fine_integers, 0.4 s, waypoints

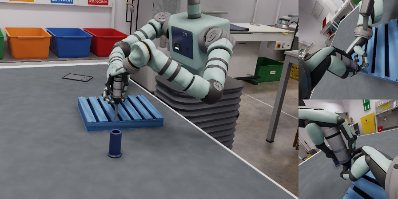R 555 258 112, -15 90 -41, 99 16 0, 10, tips 16 23 90, 17 54 92, 5 38 52. L 555 251 154, 2 -1 -100, -64 77 -2, 26, tips 13 -19 104, 20 -57 105, 6 -58 105. Base. Camera 1021 1328 567, -46 -82 -35, -88 46 9
55481,25830,11206,-13624,-16079,-8876,1047,1554,2292,9046,1664,5431,9179,514,3767,5237,55473,25063,15355,-10633,29436,-202,2572,1291,-1885,10441,2045,-5663,10540,570,-5770,10502,0,0,0

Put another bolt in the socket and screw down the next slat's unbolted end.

55566,25013,11825,-13638,-16078,-8866,1389,1550,2073,9062,1642,5695,9157,512,3770,5228,55444,25161,15417,-10648,29458,-147,1099,1598,-4495,9632,1837,-4298,10123,513,-4602,10087,0,2,0
